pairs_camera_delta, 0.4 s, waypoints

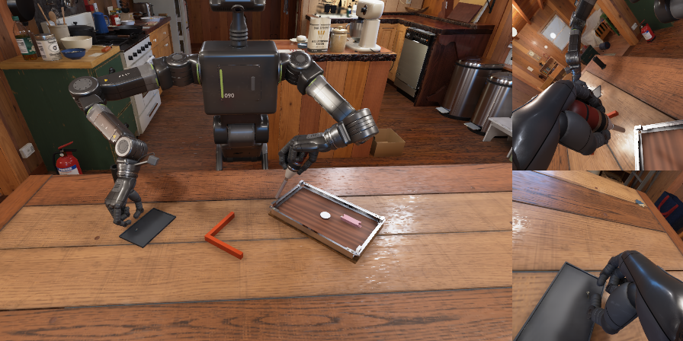R -372 156 904, 20 88 44, -45 48 -75, 5, tips 18 33 106, 18 61 107, 6 43 74, -10 40 66, -21 39 60. L 108 -9 870, -33 79 51, 89 44 -10, 26, tips 16 -26 124, 24 -66 125, 6 -68 125, -10 -43 56, -22 -42 51. Base. Camera 658, 0 -84 -54

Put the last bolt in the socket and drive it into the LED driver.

R: position x=-1 y=-2 z=+2 rotation rx=-0.2 ry=+15.0 rz=+10.1 grip=-1 thumb thumb_x=+0 thumb_y=+0 thumb_z=+0 index index_x=+0 index_y=-1 index_z=+0 middle middle_x=+0 middle_y=+0 middle_z=+0 ring ring_x=+0 ring_y=+0 ring_z=+0 little little_x=+0 little_y=+0 little_z=+0 | L: position x=+0 y=-1 z=-1 rotation rx=+0.0 ry=-0.1 rz=+0.1 grip=-15 thumb thumb_x=+2 thumb_y=-32 thumb_z=-13 index index_x=-2 index_y=+12 index_z=-4 middle middle_x=+0 middle_y=+11 middle_z=-5 ring ring_x=+0 ring_y=+0 ring_z=+0 little little_x=+0 little_y=+0 little_z=+1 | base forward=+0 left=+0 turn_left=+0.0
